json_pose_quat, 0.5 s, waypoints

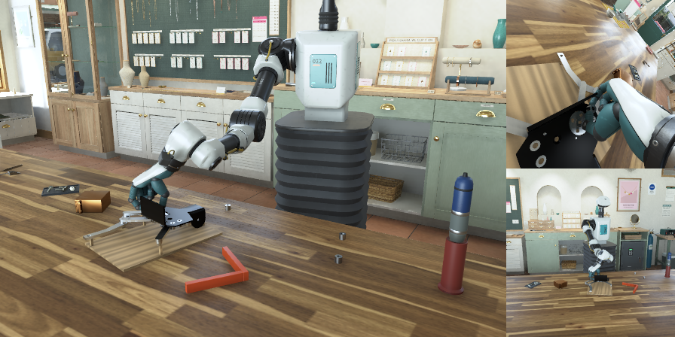R 622 -348 55, 0 0 -100, 13 -99 0, 4, tips 18 33 107, 19 59 108, 6 44 65, -10 42 57, -21 41 52. Base. Camera 1565 247 474, -91 -30 -27, -31 95 0
{"arm": {"position": [0.622, -0.348, 0.055], "rotation": [0.000, 0.998, 0.065, -0.002], "gripper": 0.004, "thumb": [0.018, 0.033, 0.107], "index": [0.019, 0.059, 0.108], "middle": [0.006, 0.044, 0.065], "ring": [-0.010, 0.042, 0.057], "little": [-0.021, 0.041, 0.052]}, "base": [0.000, 0.000, 0.000]}

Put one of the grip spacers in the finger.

{"arm": {"position": [0.623, -0.350, 0.053], "gripper": 0.000, "thumb": [0.018, 0.035, 0.105], "index": [0.019, 0.054, 0.105]}}
